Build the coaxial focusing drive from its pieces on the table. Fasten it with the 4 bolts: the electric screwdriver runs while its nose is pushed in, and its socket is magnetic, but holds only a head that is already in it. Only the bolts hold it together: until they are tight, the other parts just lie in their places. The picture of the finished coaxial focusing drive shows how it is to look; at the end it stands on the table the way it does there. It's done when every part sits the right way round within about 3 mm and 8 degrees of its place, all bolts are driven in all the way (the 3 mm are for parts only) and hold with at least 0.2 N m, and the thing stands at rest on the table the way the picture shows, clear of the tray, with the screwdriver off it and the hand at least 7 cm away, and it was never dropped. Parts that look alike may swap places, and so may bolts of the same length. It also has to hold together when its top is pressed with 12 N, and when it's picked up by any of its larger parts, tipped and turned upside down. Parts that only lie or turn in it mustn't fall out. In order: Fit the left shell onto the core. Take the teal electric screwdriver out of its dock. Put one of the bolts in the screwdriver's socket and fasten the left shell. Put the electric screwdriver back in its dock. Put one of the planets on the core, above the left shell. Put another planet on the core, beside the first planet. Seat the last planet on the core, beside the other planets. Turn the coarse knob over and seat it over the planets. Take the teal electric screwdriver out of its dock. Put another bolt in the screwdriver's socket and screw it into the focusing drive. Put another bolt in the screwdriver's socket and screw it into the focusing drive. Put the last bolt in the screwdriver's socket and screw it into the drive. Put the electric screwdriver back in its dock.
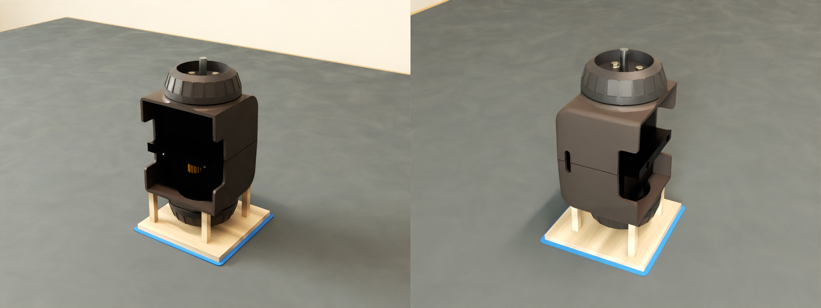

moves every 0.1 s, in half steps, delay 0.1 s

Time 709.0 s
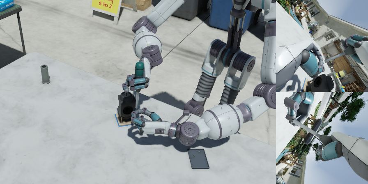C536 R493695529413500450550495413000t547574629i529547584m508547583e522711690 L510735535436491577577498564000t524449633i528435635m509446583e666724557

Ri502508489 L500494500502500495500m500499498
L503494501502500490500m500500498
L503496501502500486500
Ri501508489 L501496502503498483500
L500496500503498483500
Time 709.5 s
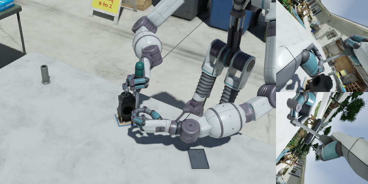C536 R493695529413500450550495413000t547574629i530547584m508547583e521711690 L510734535436494577577492564000t524448633i528435635m509445580e669721553

L501496502504500485500
L501496502502500490500
L500494500
L501492502499500498500
L499490503
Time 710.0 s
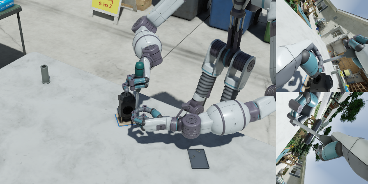C536 R493695529413500450550495413000t547574629i529547584m508547583e521710690 L510734535435499576575483564000t524448633i528435635m509445580e673715545

L498488501i501503499
L498490501t501497498m500500501
L500492500m500500502
Lm500500503
Rm501508491
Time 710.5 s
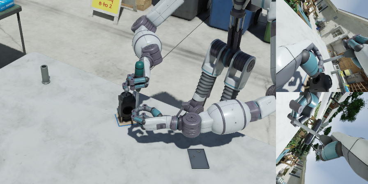C536 R493694528413501450550495413000t547574629i529547584m508547583e520710690 L510733536435499576575483564000t524449633i528435635m509445581e673714544

Lt501496498m500500502
L498498501
L498502501
Ri501508489 L501506502
L501506502
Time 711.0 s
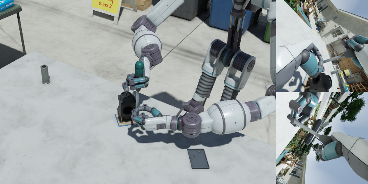C536 R493694528413501450550495413000t547574629i529547584m508547583e520710690 L510733536435499576575483564000t524449633i528435635m509445584e673714544

L500504500t501497498i500502499m500501501
Rm500508490 Lt501496498
hold
hold
hold
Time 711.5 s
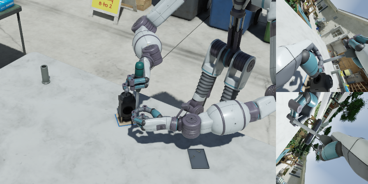C536 R493695529413501450550495413000t547574629i529548584m508547583e521710690 L510734536435499576575483564000t524449633i528435635m509446585e673715545

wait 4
Rm500508490
L501500502m500499499
L501504502m500499498
L500506500
L499510498t501498499
L500510500i500501500m500500501
L500512500m500501502
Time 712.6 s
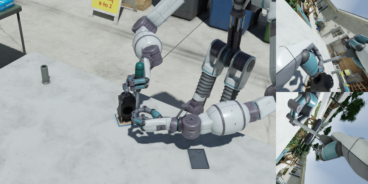C536 R493695529413500450550495413000t547574629i529548584m508547583e521711690 L510735535435499576575483564000t524449633i528435635m509445583e672715546

L501510502m500501503
hold
Rm499508490 Lm500500502
Lm500500502
hold
